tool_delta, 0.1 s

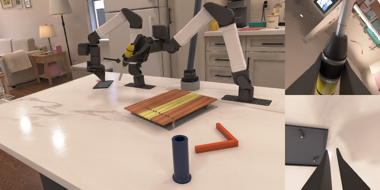R -265 357 1384, -11 99 -8, 24 -5 -97, 14. L -90 187 1070, -78 -3 -63, 49 59 -64, 31. Camera 411, -3 32 95, 100 10 0

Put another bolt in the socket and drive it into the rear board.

R510470502504502501500 L500500500500500500495
